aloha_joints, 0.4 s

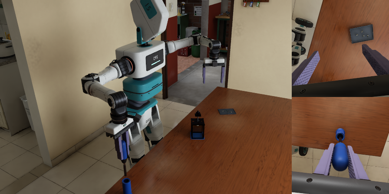R joints 113 79 -109 59 -88 95 -21, 397 -665 1001, 0 1 -100, 0 -100 -1, 32. L joints 102 67 -94 113 97 -94 -14, 410 318 1000, 0 0 -100, 86 50 0, 109. Torso joints 384. Base. Camera 1050 -1384 1700, -53 74 -41, 82 56 -5
[1.774, 1.165, -1.648, 1.966, 1.684, -1.643, -0.242, 0.86, 1.975, 1.379, -1.908, 1.029, -1.536, 1.663, -0.361, 0.25, 0.384, 0.000, 0.000, 0.000]

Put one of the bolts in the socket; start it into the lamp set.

[1.754, 1.162, -1.657, 1.947, 1.667, -1.623, -0.203, 0.54, 1.985, 1.399, -1.900, 1.092, -1.545, 1.674, -0.320, 0.17, 0.384, 0.000, 0.000, 0.000]
